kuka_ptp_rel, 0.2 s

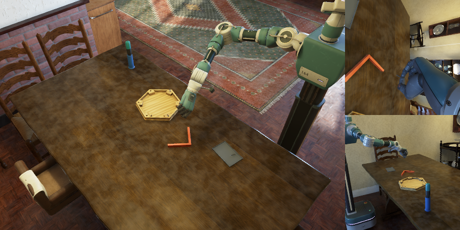R joints 39 76 -56 98 60 -31 -28, 564 -402 961, 38 -40 -83, 69 73 -4, 0, tips 19 41 105, 20 53 107, 7 45 63, -11 43 56, -22 41 51. Torso joints 793. Base. Camera 1261 322 2011, -46 -52 -72, -73 68 -2

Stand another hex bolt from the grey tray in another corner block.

PTP_REL {A1 -2.29, A2 -1.62, A3 1.45, A4 -0.49, A5 -12.43, A6 -0.38, A7 9.93}
